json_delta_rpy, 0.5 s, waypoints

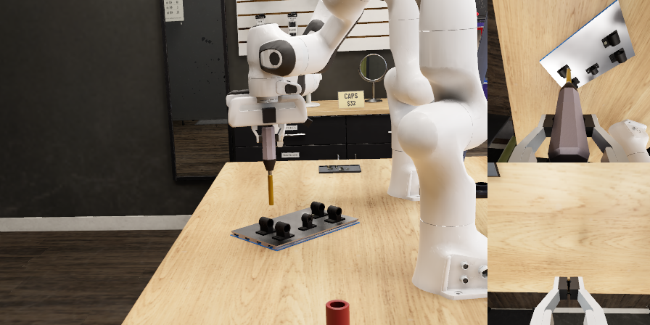R 469 -506 141, 0 0 -100, -3 100 0, 3. L 457 17 259, 0 0 -100, -98 -20 0, 33. Camera 285 1830 600, 13 -97 -22, -99 -12 -5

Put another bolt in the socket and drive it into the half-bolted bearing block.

{"right": {"position": {"x": 32.1, "y": 68.5, "z": 10.0}, "rotation": {"roll": 0.8, "pitch": -15.4, "yaw": 26.3}, "grip": 0.00}, "left": {"position": {"x": 15.9, "y": -71.5, "z": 82.0}, "rotation": {"roll": 0.1, "pitch": 0.1, "yaw": -14.1}, "grip": 0.28}}
